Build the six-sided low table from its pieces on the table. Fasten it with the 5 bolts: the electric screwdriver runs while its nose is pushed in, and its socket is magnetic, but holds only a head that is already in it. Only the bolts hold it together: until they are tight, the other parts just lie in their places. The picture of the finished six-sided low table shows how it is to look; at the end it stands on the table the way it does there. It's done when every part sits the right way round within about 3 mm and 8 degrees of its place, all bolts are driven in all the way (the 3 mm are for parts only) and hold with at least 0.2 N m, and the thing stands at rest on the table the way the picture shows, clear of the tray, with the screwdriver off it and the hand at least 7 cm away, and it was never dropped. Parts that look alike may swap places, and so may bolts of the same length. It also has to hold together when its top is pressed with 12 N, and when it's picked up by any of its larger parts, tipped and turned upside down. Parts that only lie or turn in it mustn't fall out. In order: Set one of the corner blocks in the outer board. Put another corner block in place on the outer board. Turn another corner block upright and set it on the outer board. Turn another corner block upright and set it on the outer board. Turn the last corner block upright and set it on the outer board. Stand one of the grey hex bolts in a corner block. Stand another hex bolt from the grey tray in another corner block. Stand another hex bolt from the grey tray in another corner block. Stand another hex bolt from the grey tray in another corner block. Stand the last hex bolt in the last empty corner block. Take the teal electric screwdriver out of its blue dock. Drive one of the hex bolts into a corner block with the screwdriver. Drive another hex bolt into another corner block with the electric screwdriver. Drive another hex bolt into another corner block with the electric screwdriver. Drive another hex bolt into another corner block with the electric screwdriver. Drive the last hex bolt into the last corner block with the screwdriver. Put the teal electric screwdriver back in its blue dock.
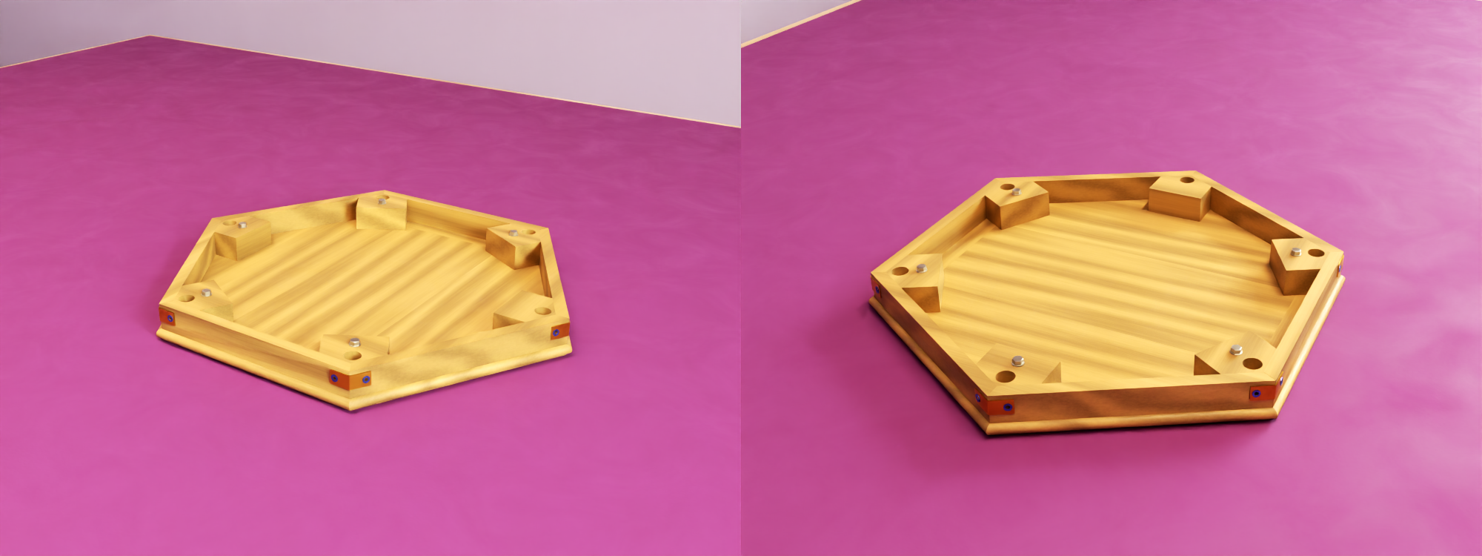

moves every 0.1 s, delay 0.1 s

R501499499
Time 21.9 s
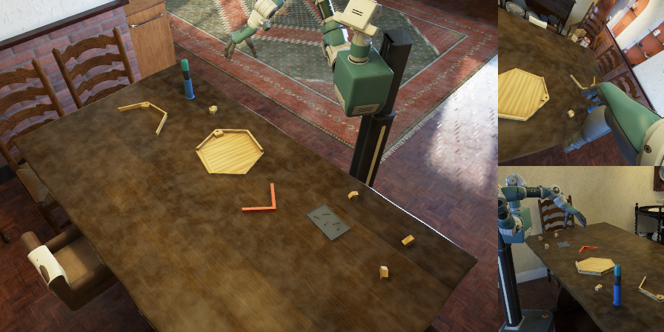C546 R487721621500600500401500485096t515488623i521606624m504606625r487607622l472604602e568667686

hold
hold
hold
R502500499
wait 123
R501497499
R501491499e500493501
R501483499e500484501
R501476499e500477502
R502472499e499473502
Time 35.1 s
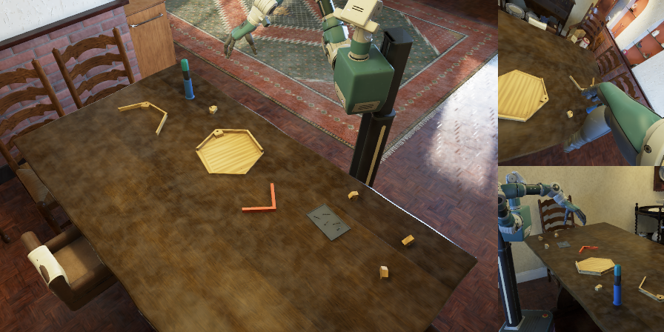C546 R487715621500600500401500485096t515488623i521606624m504606625r487607622l472604602e568661686

R502469499e499469502
R502469499e498467502
R501470499e497467504
R501474499e495470505
R501480499e495475506
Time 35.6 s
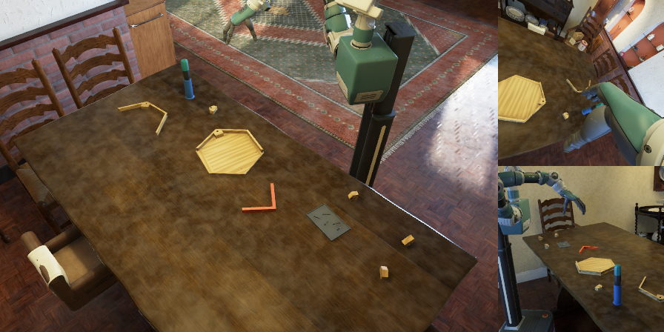C546 R487699621500600500401500485096t515488623i521606624m504606625r487607622l472604602e569647684

R502488499e495482506
hold
hold
hold
R501498499
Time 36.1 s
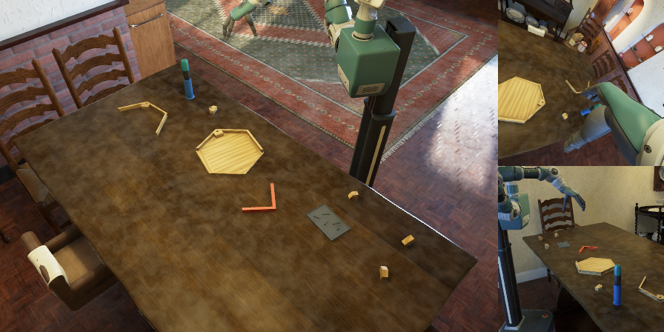C546 R487697621500600500401500485096t515488623i521606624m504606625r487607622l472604602e568642685

hold
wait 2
B501498501
B502494503
B503490505
B504486507
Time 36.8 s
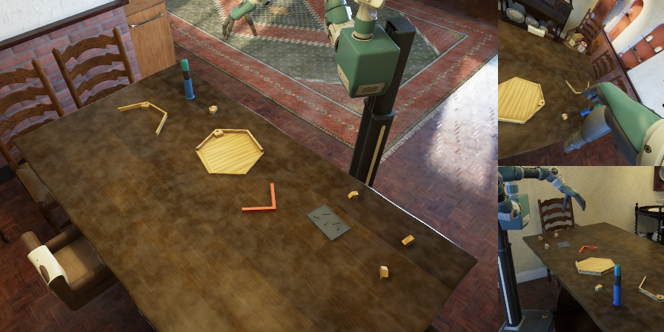C546 R486696621500600500401500484096t515488623i521606624m504606625r487607622l472604602e567643687

B506482508
B507478510
B508475512
B509472514
B511469515
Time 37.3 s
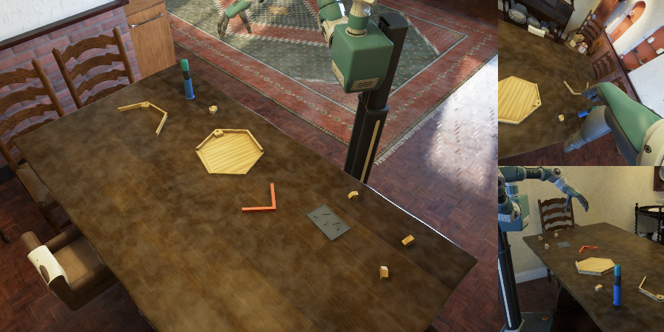C546 R480697627500600500402500481096t515488623i521606624m504606625r487607622l472604602e557643696

B512466516
B513464518
B513461520
B514458521
B515455522
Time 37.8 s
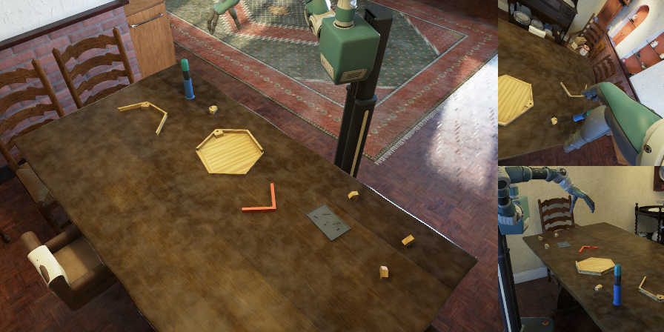C546 R468697636500600500403500474096t515488623i521606624m504606625r487607622l472604602e540643710

B516453522
B517451524
B517449525
B518448526
B518447526
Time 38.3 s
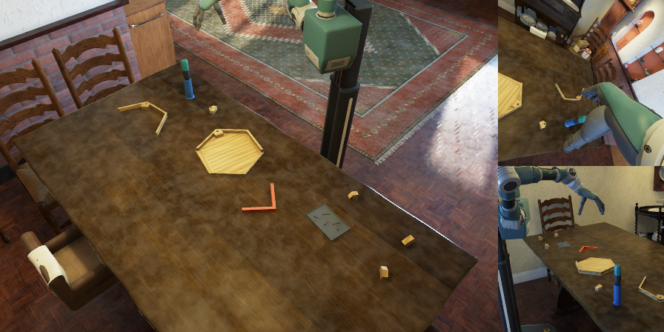C546 R452697647500600500406500466096t515488623i521606624m504606625r487607622l472604602e516643728

B519446526
B519445527
B520444527
B519444527
B519444527
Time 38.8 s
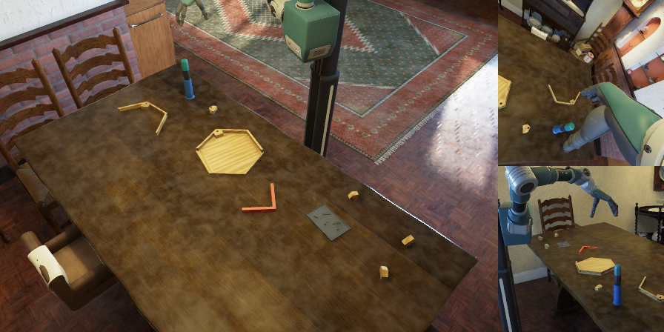C546 R432696657500600500410500457096t515488623i521606624m504606625r487607622l472604602e488643744

B519445527
B519445527
B519446526
B519447526
B518448525
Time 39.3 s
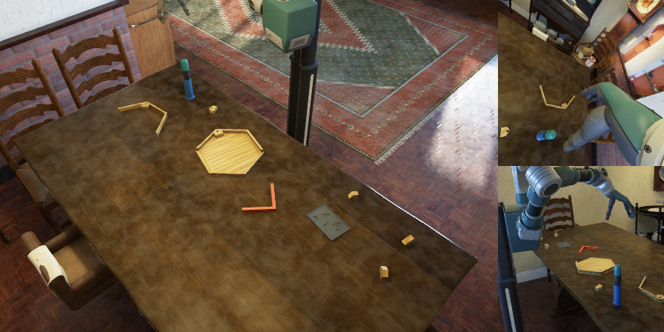C546 R411696666500600500414500448096t515488623i521606624m504606625r487607622l472604602e459642758

B517449525
B516451524
B516454523
B515456521
B514458520
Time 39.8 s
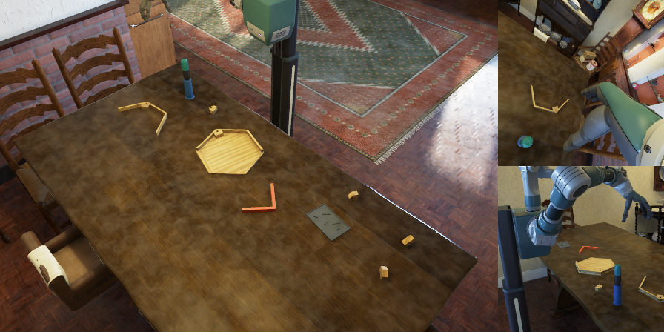C546 R392696672500600500419500441096t515488623i521606624m504606625r487607622l472604602e432642767

B513461519
B513464518
B512466517
B510469515
B509473513
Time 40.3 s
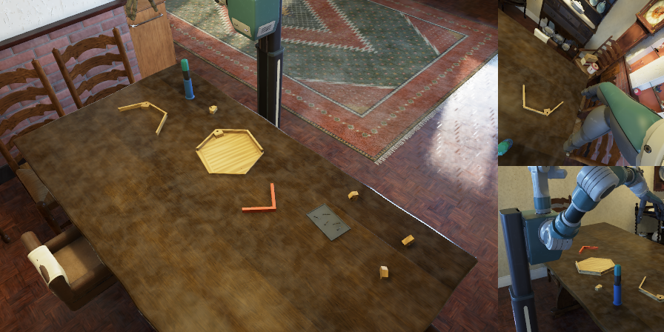C546 R377697675500600500424500436096t515488623i521606624m504606625r487607622l472604602e411642773

B508476511
B507480510
B505483508
B504487506
B503491505
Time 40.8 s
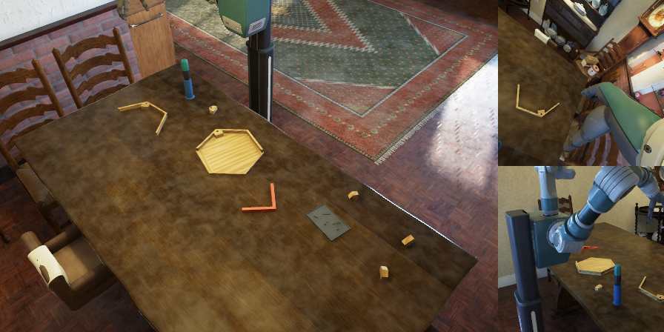C546 R368697676500600500426500433096t515488623i521606624m504606625r487607622l472604602e400642775

B502495503
hold
hold
hold
hold
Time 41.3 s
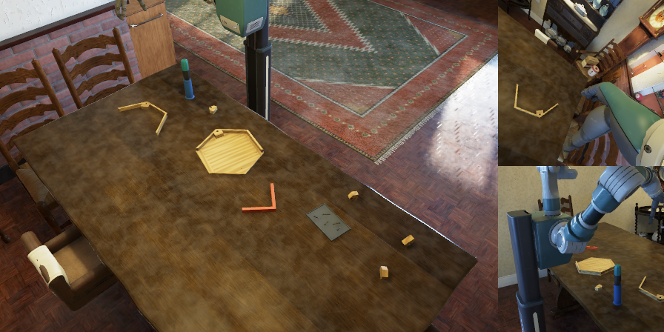C546 R367696676500600500426500432096t515488623i521606624m504606625r487607622l472604602e399642775

hold
hold
hold
hold
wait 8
R499500503
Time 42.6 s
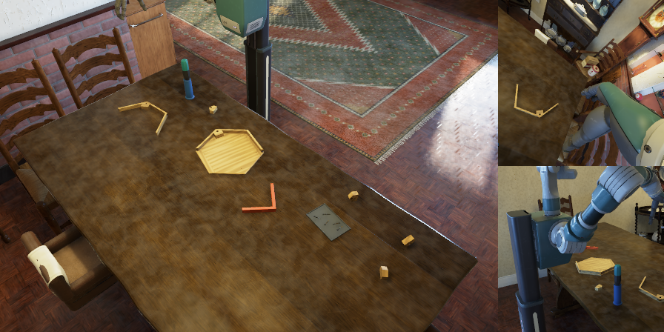C546 R367696677500600500426500432096t515488623i521606624m504606625r487607622l472604602e399643775

R495500507499501500500
R491500511498502500500e501506512
R488501516498502500500
R485502520498502499500e502510519
R482504523497502499500e503513521
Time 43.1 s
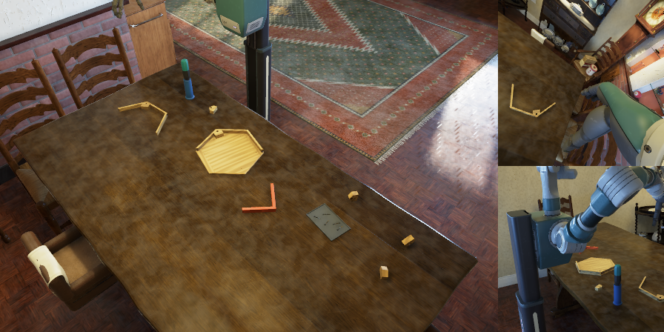C546 R362697682501600497425499434096t515488623i521606624m504606625r487607622l472604602e399645780

R480506526496503499500e503517524
R480511529496502498500e501522526
R480515530496502498500e501525527
R481519529495501497500e500529527
R484524527495500497500e499533526
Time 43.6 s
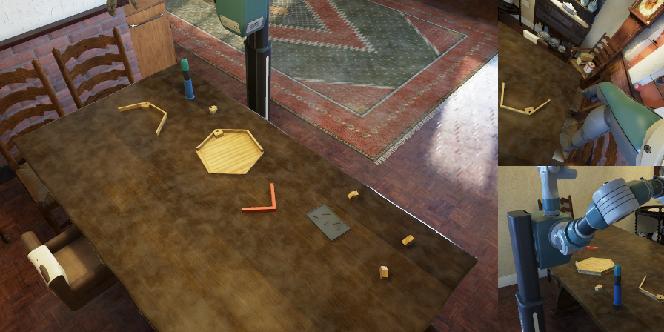C546 R350704698505599489422497437096t515488623i521606624m504606625r487607622l472604602e400658795

R486529524494499496500e498537524
R490534519494497496500
R494538512494495496500
R498541504494494496500
R503543495494492496500e490542506
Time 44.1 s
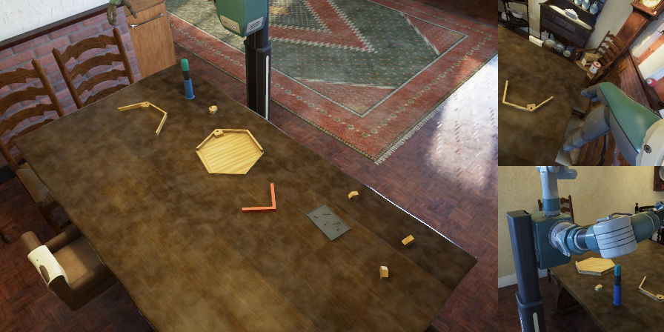C546 R345723706514596478426495433096t515488623i521606624m504606625r487607622l472604602e398678805

R508544487494490496500e487545502
R512544480494488497500e486544496
R516542475495487498500
R519541471497485499500
R521537469498483502500e482531482
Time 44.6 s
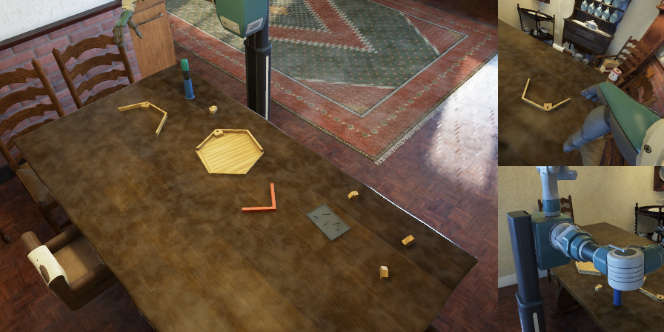C546 R352745695525593473443491418096t515488623i521606624m504606625r487607622l472604602e390701802

R522536469499482504500e482524479
R522533470501481507500e482518477
R522532472503479508500
R520528475503479509500e483513474
R518526479504480510500e485506475
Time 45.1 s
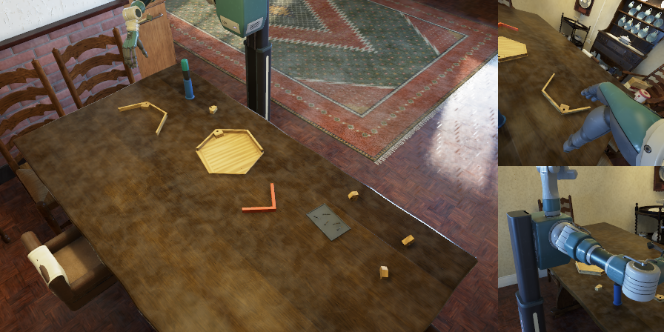C546 R362763680522596485477490403096t515488623i521606624m504606625r487607622l472604602e380712789

R515522481504481511500e486503476
R514520484504483510500
R511516487504484509500e490501480
R509513490504486508500
R507510492503488508500e493496484
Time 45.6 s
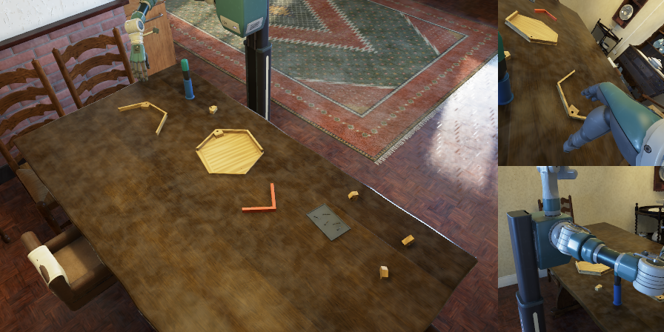C546 R367773673507600497510496401096t515488623i521606624m504606625r487607622l472604602e374713777

R507509494502490506500
R505505495501492505500e495497491
R503504497501495503500
hold
hold
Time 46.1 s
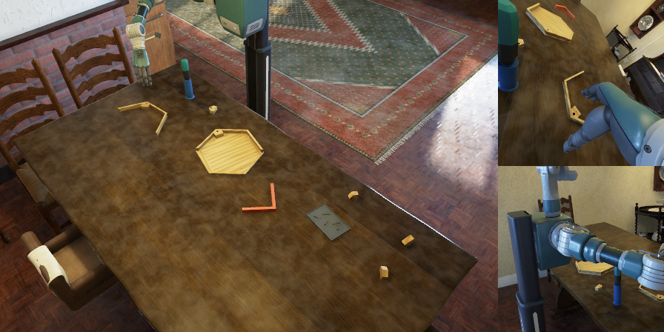C546 R368777671500600500522500402096t515488623i521606624m504606625r487607622l472604602e372712773

hold
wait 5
Rt500501500i500499500m500499500r500499500l500499500
R502501499500496500500t500504501i500498501
R503503497500491500500t500511503i500495502m500496501r500497500l500498501
R503504495500487501500t500502501i500498501m500497500
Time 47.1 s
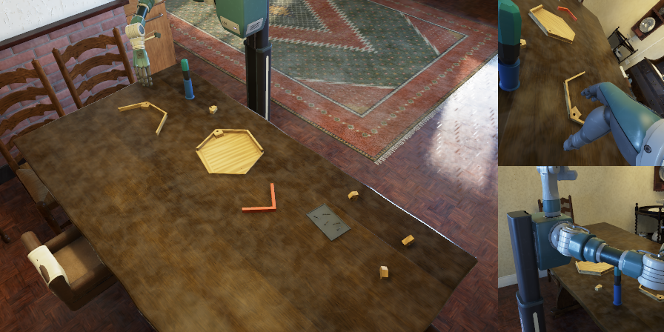C546 R368777670501600500526499403096t515490624i521604625m504605625r487606622l472603602e372713773

R503505495500484501500t500501500i500496500m500498500l500500501
R503506494500483500500t500499500i500501500m500501500r500497500l500498501
R502506494500482500500t500511502i500497501m500498500r500495500l500496502
R502506494500481500500t501526503i500489503m500494501
R503506494500481500500t501533501i499483503m500491500r500497500
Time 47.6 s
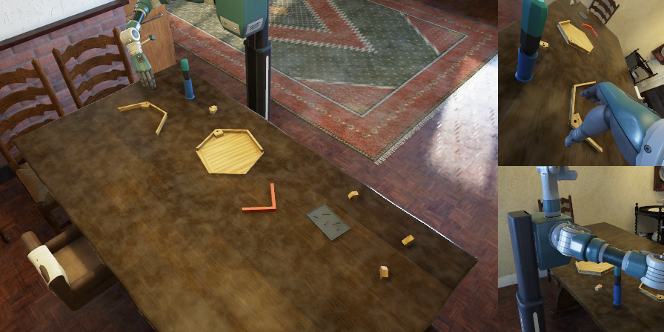C546 R369780667500600500556500417081t515503627i521598627m504601626r488599622l473596606e370717763

R503506494500482500500t502536497i499482502m500490500
R503505494500482501500t501526495i499487501m500492500r500498500l500502499
R503505494500481501500t499485498i501500497m500486499r500484500l500494502e497503477
R504506494500481500500t498477499i501503497m500490499l500488503
R503506493500481500500t499472500i501507497m500498499r500493500l500495502
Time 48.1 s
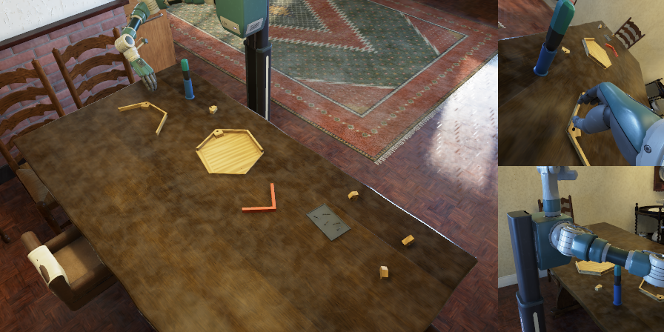C546 R370784664500600500581500442047t515521625i521582627m504583625r488586622l473588610e368720752

R503506493501482500500t500490499i500501498m500500501r500498500l500498500
R503505494501482501500t500492500i500504499m500505500r500504500l499506498
R503505494500481501500t500498500i500501500m500501500r500501500l499502499
R503506494500481501500
R503506494500482500500t500503500i500497500m500497500r500498500l500497500
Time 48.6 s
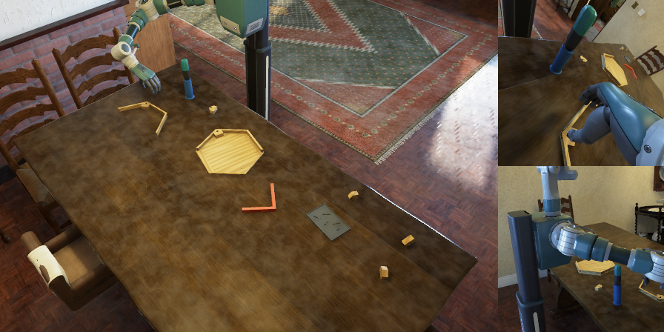C546 R371787661500600500596500472064t515508624i521586625m504586625r488587622l472588609e368723740

R503506494500482500500t500506500m500499500r500497500e502501475
R503506494500481500500t501515499i500492500m500496500r500495500l500496500
R503505494500481501500t502527496i500486499m500493499
R503506494500481501500t502531493i500483498m500490498r500495500l500496500
R503506494500482500500t499493501i500501500m500497500
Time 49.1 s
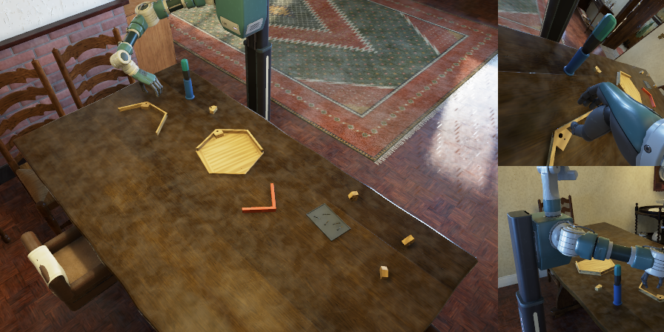C546 R372791657500600499600500507027t517533621i521572624m504578624r488581622l472583609e370724727

R503506494500482500500t498485503i500504501m500498501r500495500l500495500
R503506495500481501500l500497500
R503505494500481501500t500496501i500498501r500498500
R503505494500482500500t500502500i500499500r500497500l500497500
R503505494500482500500t501510499i500496500m500498500r500495500l500495500e508498476
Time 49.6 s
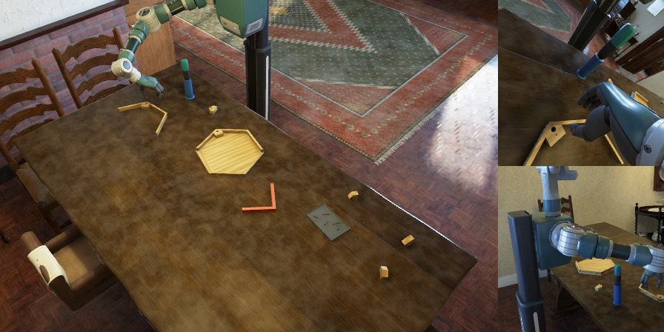C546 R373794654500600499592500540041t515520624i521574626m504576625r488576622l472578609e373725715

R503505494500481501500t502521496i500490498m500494499
R503505494500481501500t502525493i500487497m500493498r500495500l500495500
R503506495501482500500t503530488i499483495m500489497
R503506495501483500500t501517493i499489497m500492498r500496500l500496500
R503505495500486501500t500501501i500497500m500496500
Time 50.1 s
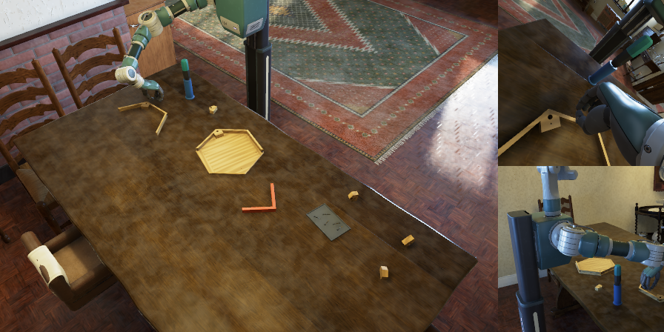C546 R373797651500600500573500568000t517551616i520559622m504565623r488569622l472571609e378725705

R502503496500488501500t498476509i501508503m500502503
R502501498500493500500
hold
hold
hold
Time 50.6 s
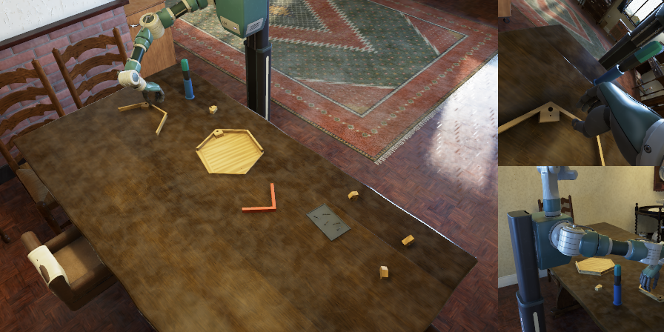C546 R374798650500600500566500576025t515527625i521567625m504567626r488568622l472570609e379725702

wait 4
R501501500
R501508501500499501500
R501516502
R501518502
R501516501
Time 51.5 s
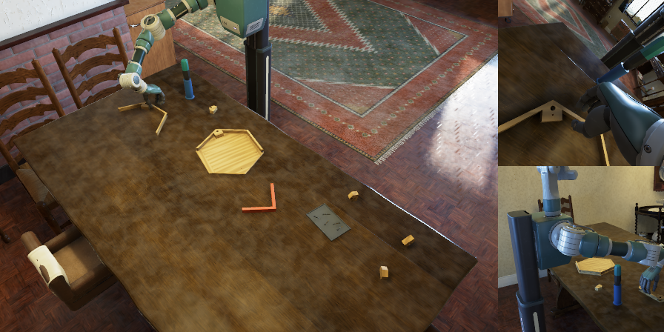C546 R373804650500600500565500576025t515527625i521567625m504567626r488568622l472570609e381728701

R501512501
R501509500
R501505500
R502502500500500501500
hold
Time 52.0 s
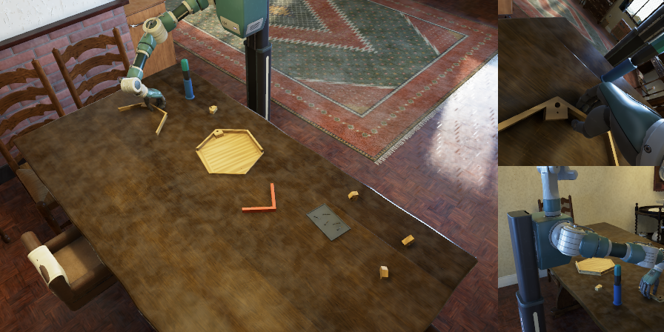C546 R373808650499600500565501576025t515527625i521567625m504567626r488568622l472570609e382730700

Rt500507500i500496500m500494500r500495500l500495500
hold
Ri500495500m500494500r500494500l500495500
Rt500506499i500495500m500494499r500494500l500495500
Rt500506499i500495500m500494499r500494500l500495500
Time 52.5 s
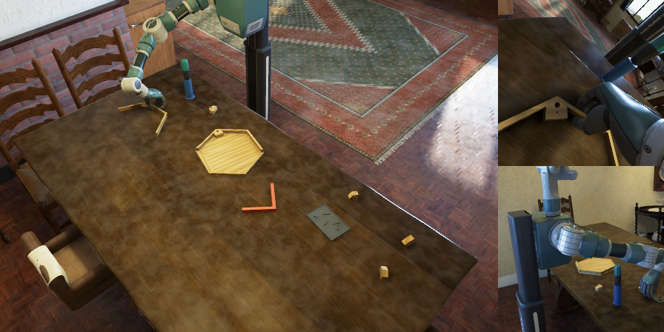C546 R373808650499600500565501576013t515533625i521562625m504560625r488561622l472564609e382730700

Rt500506500i500495500m500495500r500494500l500495500
Rt500504500i500495500m500501500r500494500l501495500
Rt500499500i500495500m500501500r500494500l501495500
Ri500495500r500499499l500495500
Rt500507498i500498499m500498500r500497499l500496500
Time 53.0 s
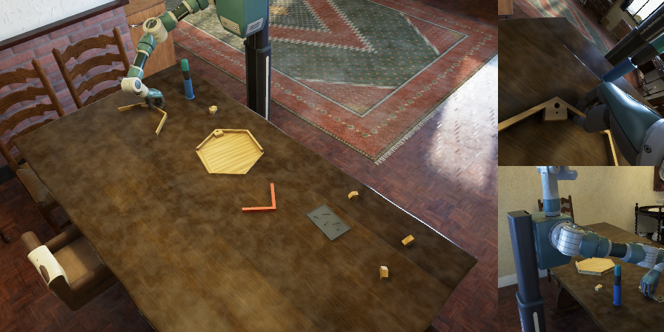C546 R373808651499600500565501576007t515535625i521556626m504558625r487555623l473556609e382730700

Rt501514496i499497498m500496499r500497499
Rt502519494i499495497m500495498r500498499
Ri499494497r501497499
Rt501515494i500493497r501496498
Rt501514495i500492497r501497499
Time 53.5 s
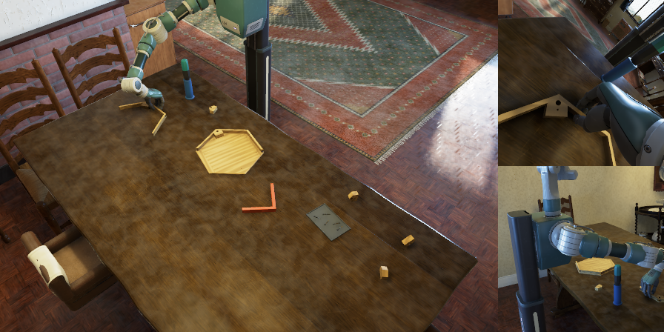C546 R373808650499600500565501576003t516539624i521557625m504556625r487555622l472553609e382730700

Ri500491497
Rr500498499
Rt500514495
hold
hold
hold
hold
hold
hold
Ri499491497
hold
hold
hold
hold
Rt499514495
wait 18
Rt499513495
hold
hold
hold
hold
hold
hold
hold
hold
hold
Rt498513496
hold
hold
Ri499490496
hold
hold
hold
Rr500499500
hold
hold
Rr501498499
hold
hold
hold
hold
hold
Rr500499500
R501499500
hold
Rr500498499
Ri500491497
hold
Rt499514495
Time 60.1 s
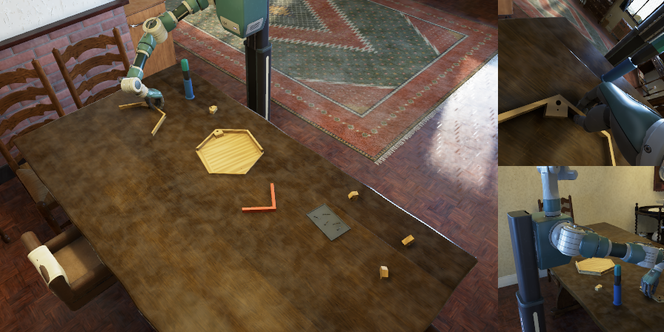C546 R373808650499600500565501576003t515538625i520557625m504556625r487554622l472553609e382730700

hold
hold
hold
hold
hold
hold
hold
hold
hold
hold
hold
hold
hold
hold
Rt500514495i499490496
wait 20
Rr500499500
hold
hold
Rr500498499
hold
hold
hold
hold
hold
R501494501
R501483500e494489502
R503471499
R507460497
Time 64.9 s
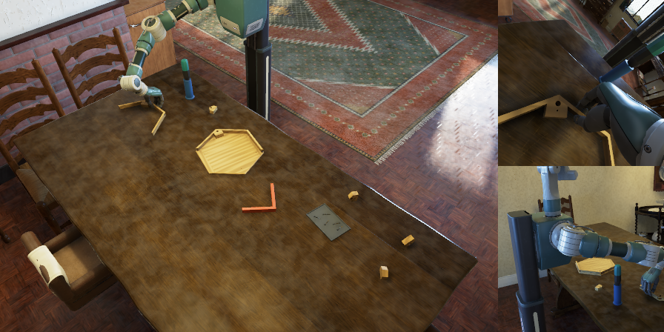C546 R373802650499600500565501576003t515538625i520556625m504556625r487554622l472553609e380726702

R511460495500501500500
R513471492500505500500
R516482490500510500500
R522485484500514499500
R529486479500516499500e505497490
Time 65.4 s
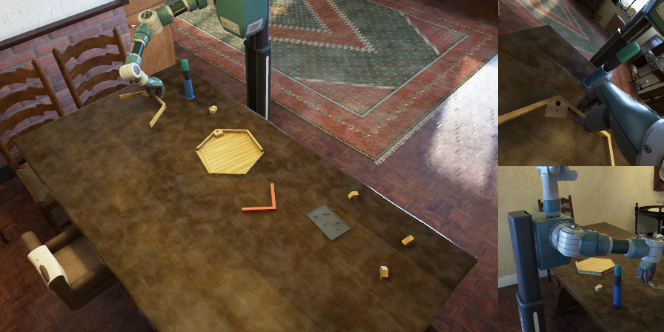C546 R381787645499600500574501567003t515538625i520556625m504556625r487554622l472553609e378722703

R536488475500517500500
R538491474500517500500
R536495477500518500500
R532497479500518500500
R533497478500518500500e505502493
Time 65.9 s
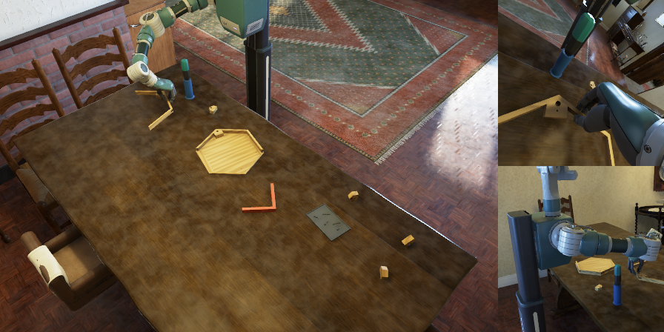C546 R398784632499600500591501540003t515538625i520556625m504556625r487554622l472553609e381723698

R535498477499519500500
R536499476499519500500
R534500477499519499500
R532501478500519500500e508504493
R532502478500518500500
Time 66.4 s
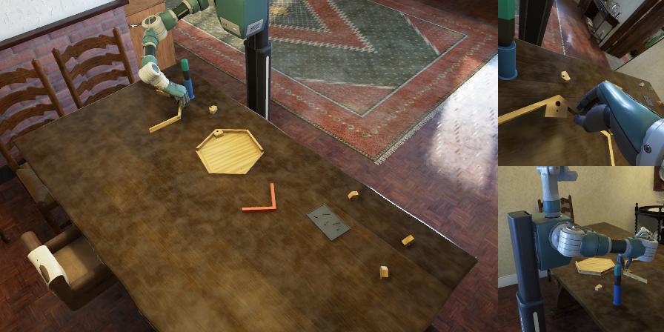C546 R416783620499600501600500507003t515538625i520556625m504556625r487554622l472553609e384725694

R535503475499518500500
R538503474499517500500e512504487
R536503475499517500500
R532503478499515500500
R526503483499513500500
